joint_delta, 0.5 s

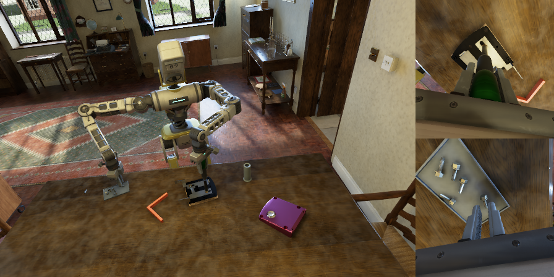R joints 36 99 -76 116 -102 51 131, 251 -454 41, 0 0 -100, -94 34 0, 13. L joints 92 9 -94 70 -87 87 -85, 509 10 194, 1 0 -100, 58 -82 1, 34. Torso joints 415. Base. Camera 1386 -146 987, -80 18 -57, 29 95 -11

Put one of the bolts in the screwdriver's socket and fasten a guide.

R500499501499501501500500 L496499496499496496500466 B500500500
